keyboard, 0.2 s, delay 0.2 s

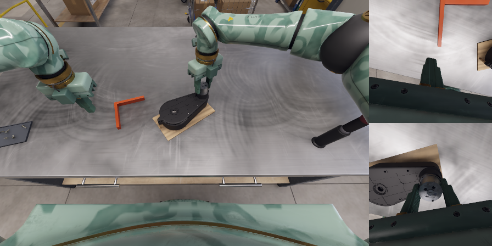R 71 411 396, 2 100 -5, 83 1 56, 41. L -299 371 269, 1 100 0, 100 -1 9, 0. Base. Head 0 60. Camera 1284, 0 87 50, 100 0 0

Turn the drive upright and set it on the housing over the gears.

R> s1 i1 x10
